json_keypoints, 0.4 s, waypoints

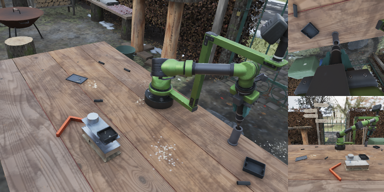R -29 449 215, -34 0 -94, 0 -100 0, 33. Camera 760 763 756, -53 -63 -56, -79 60 7
{"arm": {"points": [11.8, 449.7, 328.1, -29.1, 475.9, 215.2, -29.0, 422.9, 215.3]}}

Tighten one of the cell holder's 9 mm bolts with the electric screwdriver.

{"arm": {"points": [17.6, 449.3, 337.7, -25.4, 470.5, 225.5, -25.3, 427.5, 225.6]}}
